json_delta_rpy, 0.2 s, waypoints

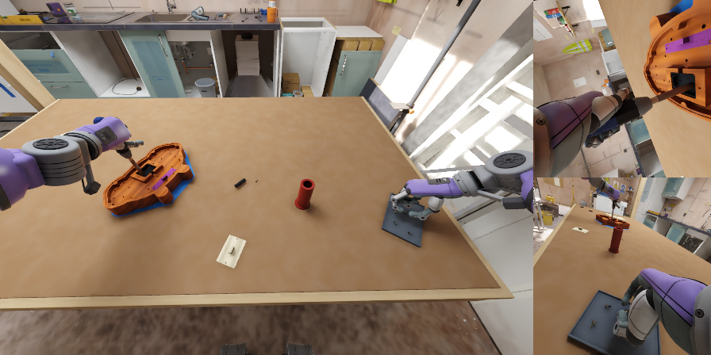R 434 -393 785, -25 17 -95, 55 83 0, 4, tips 17 33 106, 18 60 108, 6 43 74, -10 40 66. L 609 451 935, 60 72 -34, -77 64 1, 0, tips 65 -96 79, 22 -41 83, 5 -37 76, -11 -30 62. Base. Head 0 50. Camera 180 0 1251, 64 0 -77, 0 -100 0

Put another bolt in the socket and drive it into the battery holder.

{"right": {"position": {"x": 4.4, "y": -8.5, "z": 6.0}, "rotation": {"roll": 0.0, "pitch": 0.0, "yaw": -8.5}, "thumb": {"thumb_x": 0.0, "thumb_y": -0.1, "thumb_z": 0.0}, "index": {"index_x": 0.0, "index_y": -0.2, "index_z": 0.0}, "middle": {"middle_x": -0.1, "middle_y": -0.8, "middle_z": -0.4}, "ring": {"ring_x": 0.0, "ring_y": 0.2, "ring_z": 0.3}}, "left": {"position": {"x": -0.3, "y": -0.2, "z": 0.4}, "rotation": {"roll": -0.2, "pitch": 0.2, "yaw": 0.0}, "thumb": {"thumb_x": -0.3, "thumb_y": 0.1, "thumb_z": 1.4}, "index": {"index_x": 0.4, "index_y": 0.6, "index_z": -4.9}, "middle": {"middle_x": 0.0, "middle_y": -1.5, "middle_z": -4.5}, "ring": {"ring_x": -0.2, "ring_y": -3.1, "ring_z": -4.8}}}
